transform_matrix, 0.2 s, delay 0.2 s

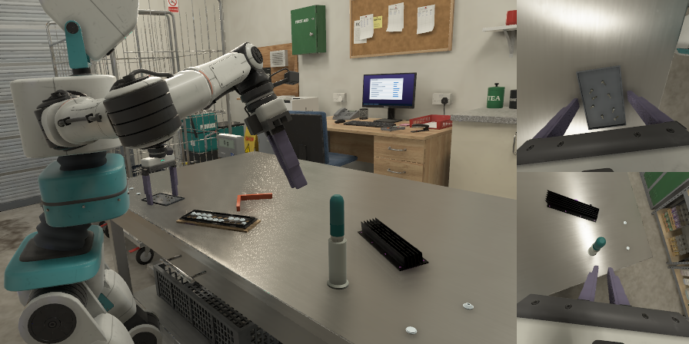R 471 -368 251, 31 -22 -92, -9 -97 20, 22. L 250 462 12, 0 0 -100, -81 -58 0, 116. Base. Camera 165 -1086 472, 29 92 -25, 95 -31 -6
right matrix: 0.947 -0.088 0.309 0.471 -0.018 -0.975 -0.222 -0.368 0.321 0.205 -0.925 0.251; gripper: 0.022
left matrix: 0.580 -0.814 0.001 0.250 -0.814 -0.580 0.002 0.462 -0.001 -0.002 -1.000 0.012; gripper: 0.116
base: 0.000 0.000 0.000

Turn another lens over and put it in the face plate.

left matrix: 0.580 -0.814 0.000 0.249 -0.814 -0.580 0.002 0.462 -0.002 -0.001 -1.000 0.017
